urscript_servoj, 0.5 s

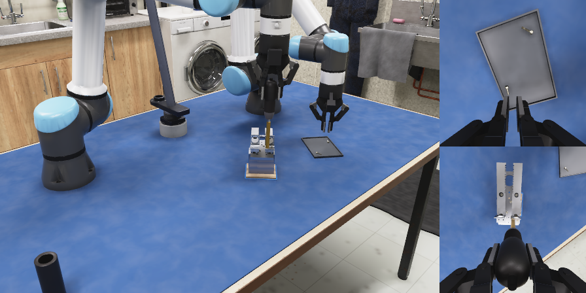R joints 33 12 89 99 89 -102, 457 4 267, -3 0 -100, 71 71 -2, 35. L joints -7 -2 138 136 90 120, 432 329 68, 0 0 -100, -81 -59 0, 10. Camera 1119 -760 592, -68 59 -44, 66 75 -1
servoj([0.5762, 0.2019, 1.5485, 1.7223, 1.5502, -1.7798]) # right
rq_move(151) # right
servoj([-0.1135, -0.0393, 2.4033, 2.3661, 1.5754, 2.0869]) # left
rq_move(225) # left

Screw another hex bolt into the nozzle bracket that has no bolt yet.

servoj([0.5754, 0.2027, 1.5603, 1.7359, 1.5474, -1.7799]) # right
rq_move(255) # right
servoj([-0.0690, -0.0121, 2.3686, 2.3525, 1.5727, 1.7601]) # left
